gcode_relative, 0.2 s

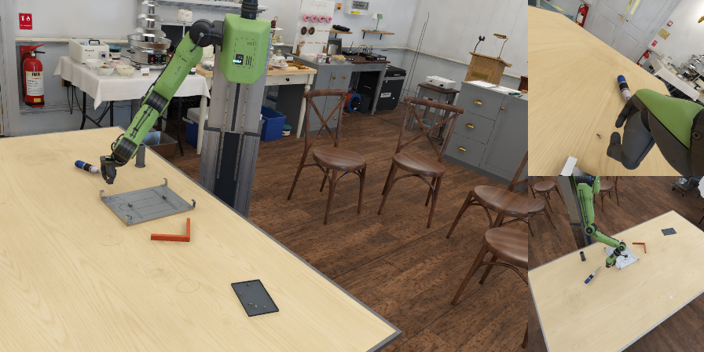R 279 -476 799, -4 -8 -100, -83 -56 8, 3, tips 18 34 107, 18 60 108, 6 43 74, -10 40 66. Base. Camera 1981 -69 1657, -91 11 -40, 5 99 15

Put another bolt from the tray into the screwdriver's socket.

G91 G1 X1.3 Y-1.4 Z-14.7 A1.2 B0.2 C0.0 S2.9
